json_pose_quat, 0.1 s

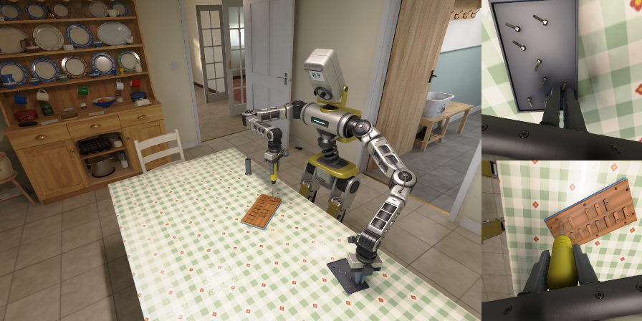R 366 -53 223, 0 0 -100, 96 27 0, 32. L 411 535 19, 0 -1 -100, -84 53 0, 7. Base. Camera 1137 885 936, -46 -76 -47, -84 54 -5
{"right": {"position": [0.366, -0.053, 0.223], "rotation": [0.002, -0.603, -0.798, -0.001], "gripper": 0.032}, "left": {"position": [0.411, 0.535, 0.019], "rotation": [0.003, 0.482, -0.876, 0.002], "gripper": 0.007}, "base": [0.000, 0.000, 0.000]}

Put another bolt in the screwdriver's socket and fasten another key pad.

{"right": {"position": [0.366, -0.052, 0.222], "gripper": 0.000}, "left": {"position": [0.411, 0.535, 0.018], "gripper": 0.009}}
